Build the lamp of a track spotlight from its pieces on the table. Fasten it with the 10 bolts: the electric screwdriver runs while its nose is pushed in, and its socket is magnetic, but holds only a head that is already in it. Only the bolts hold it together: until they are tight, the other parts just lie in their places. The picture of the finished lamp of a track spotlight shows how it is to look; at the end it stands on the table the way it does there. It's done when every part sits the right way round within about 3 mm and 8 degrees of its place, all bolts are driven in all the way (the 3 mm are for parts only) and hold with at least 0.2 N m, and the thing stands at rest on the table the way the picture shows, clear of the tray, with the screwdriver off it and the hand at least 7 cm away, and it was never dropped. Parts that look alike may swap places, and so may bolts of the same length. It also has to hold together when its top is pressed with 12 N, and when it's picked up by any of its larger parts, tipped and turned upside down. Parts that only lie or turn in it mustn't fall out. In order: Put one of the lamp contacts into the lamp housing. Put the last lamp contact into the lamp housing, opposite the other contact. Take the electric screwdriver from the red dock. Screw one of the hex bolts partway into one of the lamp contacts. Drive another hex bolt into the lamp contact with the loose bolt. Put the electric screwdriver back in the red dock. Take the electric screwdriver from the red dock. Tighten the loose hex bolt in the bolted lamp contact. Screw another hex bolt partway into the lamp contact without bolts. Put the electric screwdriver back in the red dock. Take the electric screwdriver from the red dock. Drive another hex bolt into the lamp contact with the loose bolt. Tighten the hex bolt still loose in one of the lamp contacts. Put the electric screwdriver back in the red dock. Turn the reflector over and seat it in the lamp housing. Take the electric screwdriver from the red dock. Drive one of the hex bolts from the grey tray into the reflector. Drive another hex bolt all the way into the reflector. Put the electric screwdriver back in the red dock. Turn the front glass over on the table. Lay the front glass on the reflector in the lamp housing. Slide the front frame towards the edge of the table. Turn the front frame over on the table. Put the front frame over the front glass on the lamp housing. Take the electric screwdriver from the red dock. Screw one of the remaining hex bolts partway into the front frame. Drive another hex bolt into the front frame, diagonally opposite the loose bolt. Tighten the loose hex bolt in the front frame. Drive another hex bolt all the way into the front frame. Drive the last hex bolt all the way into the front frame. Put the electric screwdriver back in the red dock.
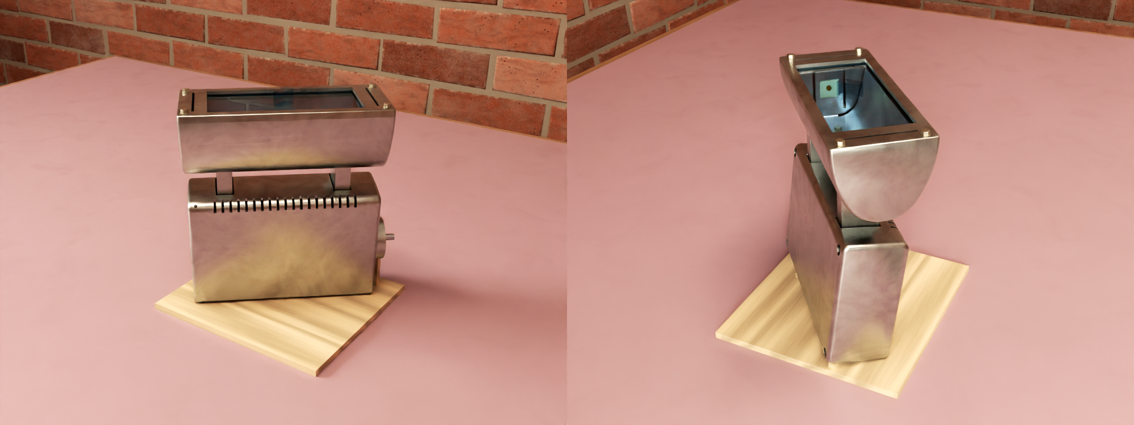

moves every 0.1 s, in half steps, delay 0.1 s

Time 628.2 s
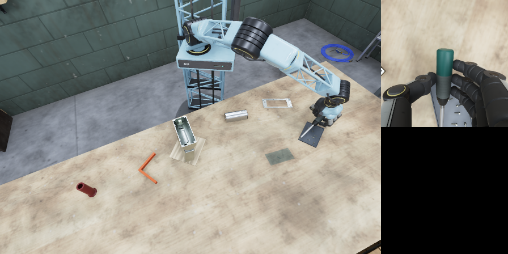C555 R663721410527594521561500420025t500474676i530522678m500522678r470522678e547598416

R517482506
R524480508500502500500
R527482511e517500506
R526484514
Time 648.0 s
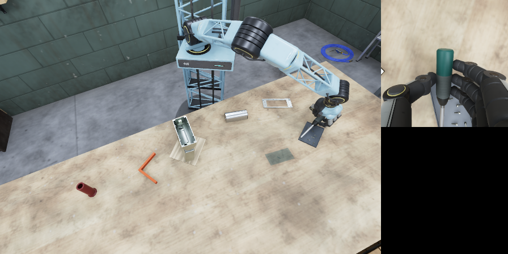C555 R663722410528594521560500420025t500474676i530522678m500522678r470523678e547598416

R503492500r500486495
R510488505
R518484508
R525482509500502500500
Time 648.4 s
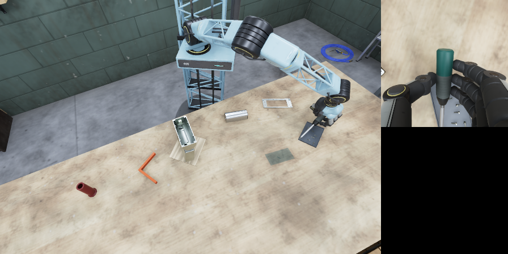C555 R664721410528594521560500420025t500474676i530522678m500522678r470523678e547597417

R527482511
R525484512e515504508
R519488509
R511494506
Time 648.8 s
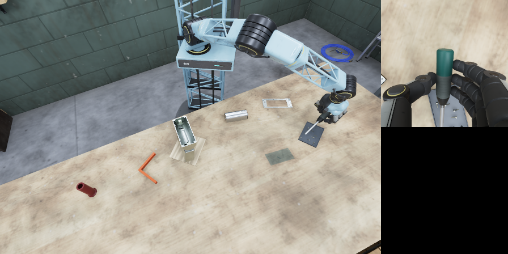C555 R670717413528594521559500420025t500474676i530522678m500522678r470523678e551598419

R506496503
hold
hold
R499498501
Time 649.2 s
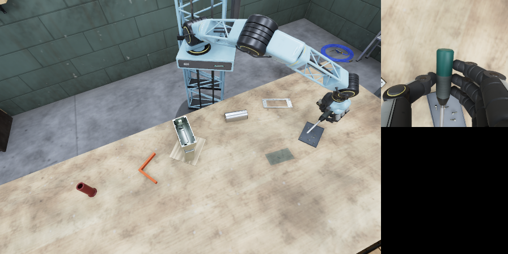C555 R671717414528594521559500420025t500474676i530522678m500522678r470523678e552598419

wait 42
Ri500487496
hold
hold
hold
hold
hold
hold
hold
hold
hold
hold
hold
hold
hold
hold
hold
hold
hold
hold
R497498497500502500500
R497498491499506501500
R496500484500514503500
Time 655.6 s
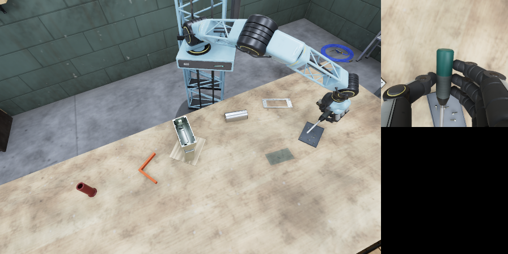C555 R671717413528594520558500419025t500474676i530522678m500522678r470523678e552597419

R495502477500522503500
R494504470497526503500
R493506466497526503500
R491506467498526504500
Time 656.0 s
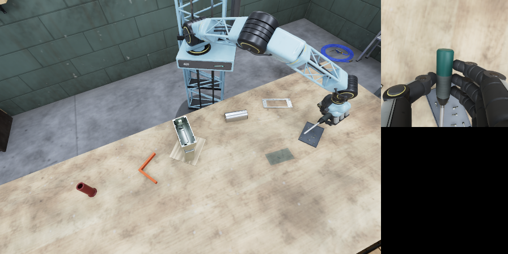C555 R671718408529595515545500410025t500474676i530522678m500522678r470523678e553595421

R488508467498524504500
R490508474497518503500
R492510486497510503500
R498508489499506501500
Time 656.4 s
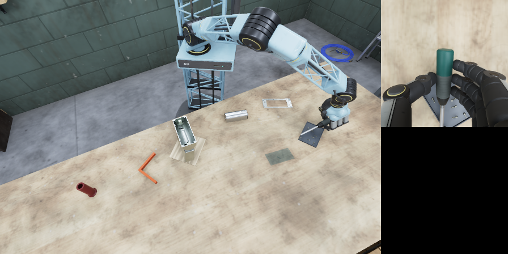C555 R668721401528595509530501405025t500474676i530522678m500522678r470523678e555594423

R505504487500506500500
R506502483500508500500
R509502483499508501500
R511504482497508500500
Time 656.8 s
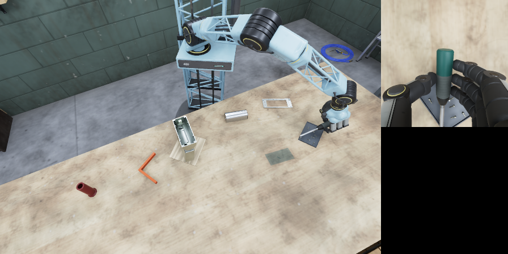C555 R669722398528596508525501403025t500474676i530522678m500522678r470523678e557595423

R511502479499510499500
R508500479500512500500
R506500480500510500500
R505498485499508499500
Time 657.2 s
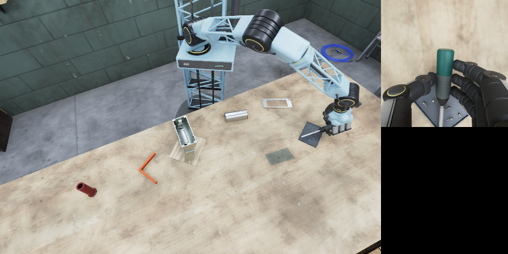C555 R672723394529596505517500402025t500474676i530523678m500522678r470522678e559597424

R500496492
R500492497i500486495
R501492501
R508488500500500500500
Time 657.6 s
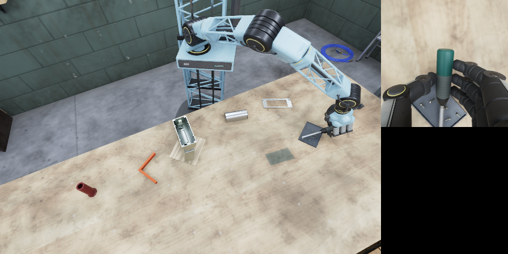C555 R672723392529595504515500401025t500474676i530522678m500522678r470522678e559597424

R514486495500504500500
R520488484500510500500e511512500
R524492473500516500500
R521496467500516500500
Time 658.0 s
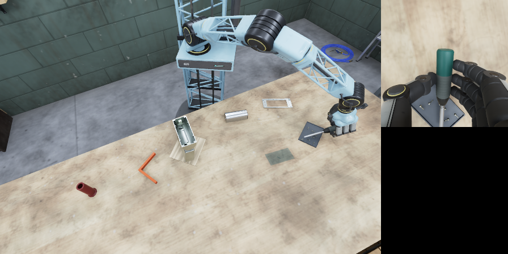C555 R676721390530595503510500400025t500474676i530522678m500522678r470522678e562599424

R516498474500512500500
R509498483500508500500
R503496494
hold
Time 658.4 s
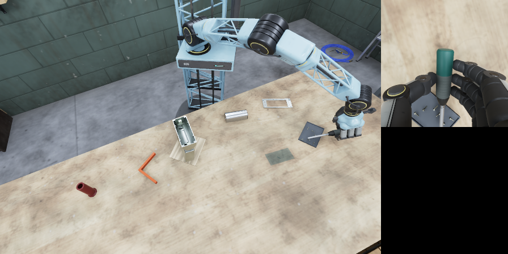C555 R679721384530596501501501400025t500474676i530522678m500522678r470522678e564602425

hold
hold
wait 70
Rr500487496
hold
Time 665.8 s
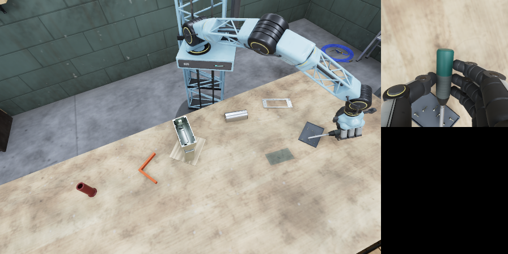C555 R679720385530595501502500400025t500474676i530522678m500522678r470522678e564602425

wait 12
R499496501
R500492506499498499500
R498490510499494499500
R497490511500494497500
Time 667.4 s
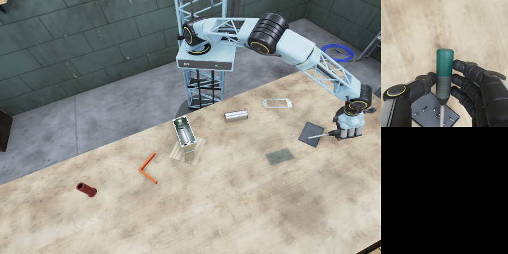C555 R679720385530595501503500400025t500474676i530522678m500522678r470523678e564600425

R497494511500494497500
R495494513500492497500
R494494511500492497500
R493496510501494499500
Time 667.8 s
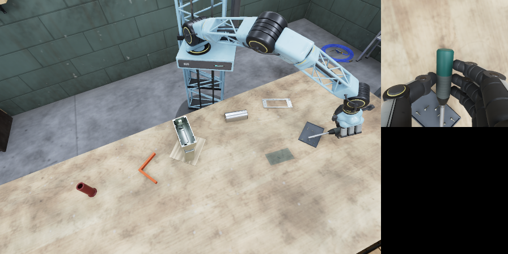C555 R679719388532595502508499400025t500474676i530522678m500522678r470523678e561599424

R495498510501494499500
R496500507
hold
R497500500
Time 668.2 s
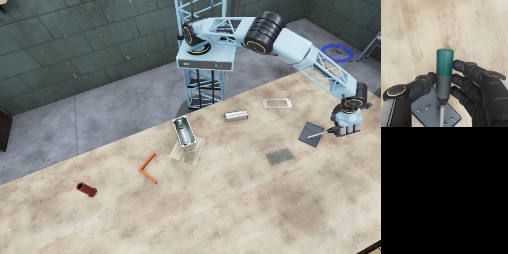C555 R678719389533594504511500401025t500474676i530522678m500522678r470523678e560599423

hold
hold
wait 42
R497498500
R492500500
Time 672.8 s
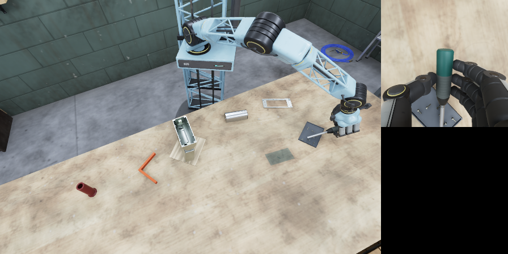C555 R678719389533594504511500401025t500474676i530522678m500522678r470523678e560599423

R487504498r500486495
R483506499
R483508499
R485506498
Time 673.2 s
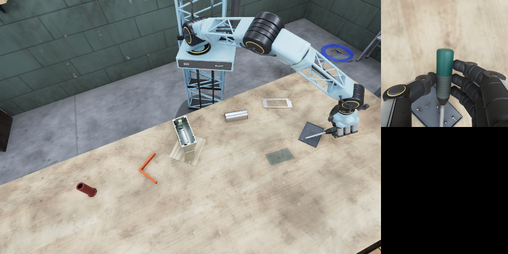C555 R675721389533594504511500401025t500474676i530522678m500522678r470523678e558598422

R487504498
R492500500
R494498500
hold
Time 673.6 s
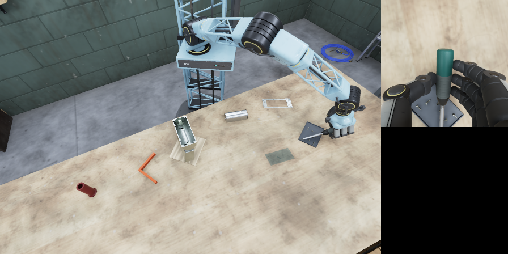C555 R673722389533594504511500401025t500474676i530522678m500522678r470523678e557598422

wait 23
Rm500485494
hold
hold
hold
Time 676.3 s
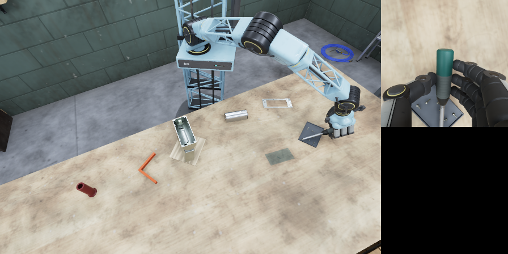C555 R673722389533594504511500401025t500474676i530522678m500522678r470522678e557598422

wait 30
R499498499500502500500
R497496494499506499500
R499496490499508499500m500485495
R499496490501508499500
R499496490501508499500
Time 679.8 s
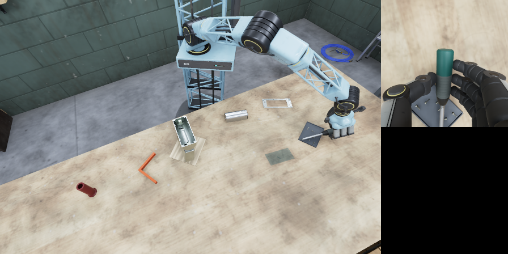C555 R672722387534594502507500400025t500474676i530522678m500522678r470522678e557597422

R498496489499508499500
R499496490499508499500
R499498490500510500500
R496498490500510500500
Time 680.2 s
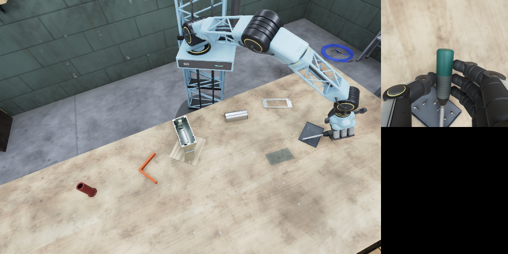C555 R672722385534594500501500400025t500474676i530522678m500522678r470522678e558596423

R496496490499508499500
R495496488499510499500
R495498488500510500500
R495498494500508500500
